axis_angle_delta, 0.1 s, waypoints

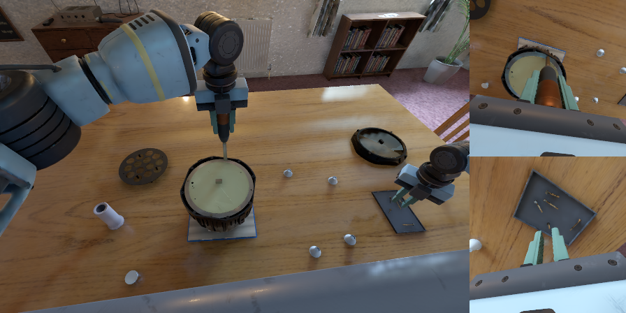R 388 -562 65, 0 0 -100, -75 -66 0, 16. L 542 -29 288, 1 -1 -100, 0 -100 1, 30. Base. Camera 149 -10 626, 65 -8 -75, -12 -99 0

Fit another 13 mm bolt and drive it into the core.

right position: -0.1 0.0 0.0
left position: 0.0 0.0 0.8; rotation: 0.77 0.63 0.08 0.2; gripper: 0.0
base: 0.0 0.0 0.0
